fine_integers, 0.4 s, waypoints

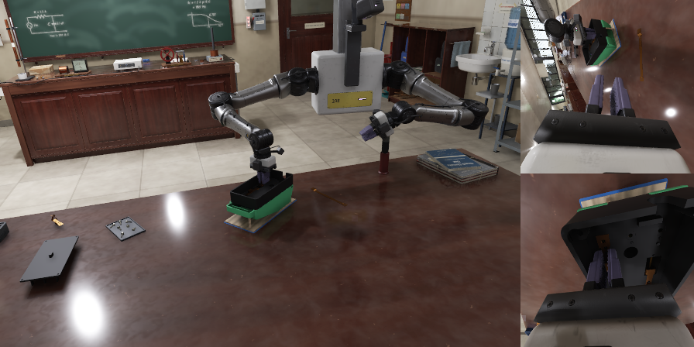R 414 -428 100, 0 1 -100, 63 77 1, 7. L 387 -14 249, 0 -87 -49, 2 49 -87, 15. Base. Camera 1874 -471 779, -91 2 -41, 5 100 -6
41352,-42839,9956,10537,29592,100,709,38658,-1414,24924,289,27049,-15839,1481,0,0,0

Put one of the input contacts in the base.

41353,-43048,9768,10183,29729,53,0,38673,-1435,24903,282,27024,-15866,1481,-9,5,0
